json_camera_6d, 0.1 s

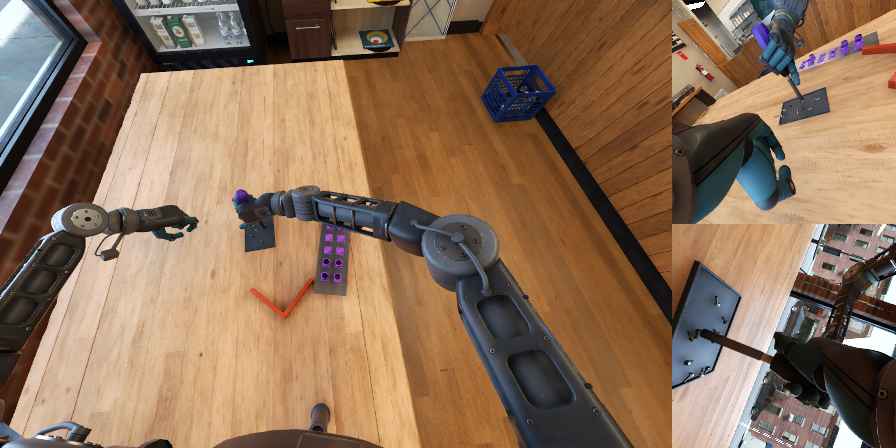R -274 -72 659, -68 -49 54, -70 64 -30, 0, tips 65 96 79, 21 29 73, 5 27 64, -11 31 65. L -444 26 682, 0 41 91, -79 56 -25, 3, tips 18 -34 107, 18 -60 108, 6 -43 74, -10 -40 66. Base. Head 7 66. Camera 704, 0 -41 -91
{"right": {"position": [-0.274, -0.072, 0.659], "rotation": [0.199, 0.591, 0.782, -0.705, 0.641, -0.305], "gripper": 0.000, "thumb": [0.065, 0.096, 0.079], "index": [0.021, 0.029, 0.073], "middle": [0.005, 0.027, 0.064], "ring": [-0.011, 0.031, 0.065]}, "left": {"position": [-0.444, 0.026, 0.682], "rotation": [0.613, 0.720, -0.324, -0.790, 0.559, -0.252], "gripper": 0.003, "thumb": [0.018, -0.034, 0.107], "index": [0.018, -0.060, 0.108], "middle": [0.006, -0.043, 0.074], "ring": [-0.010, -0.040, 0.066]}, "base": [0.000, 0.000, 0.000], "head": [0.122, 1.144]}

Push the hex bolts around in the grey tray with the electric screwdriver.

{"right": {"position": [-0.273, -0.071, 0.661], "rotation": [0.202, 0.593, 0.779, -0.705, 0.641, -0.305], "gripper": 0.000, "thumb": [0.064, 0.096, 0.079], "index": [0.021, 0.030, 0.067], "middle": [0.005, 0.030, 0.060], "ring": [-0.011, 0.033, 0.060]}, "left": {"position": [-0.444, 0.026, 0.682], "rotation": [0.613, 0.720, -0.324, -0.790, 0.559, -0.252], "gripper": 0.003, "thumb": [0.018, -0.034, 0.107], "index": [0.018, -0.059, 0.108], "middle": [0.006, -0.043, 0.074], "ring": [-0.010, -0.040, 0.066]}, "base": [0.000, 0.000, 0.000], "head": [0.122, 1.144]}
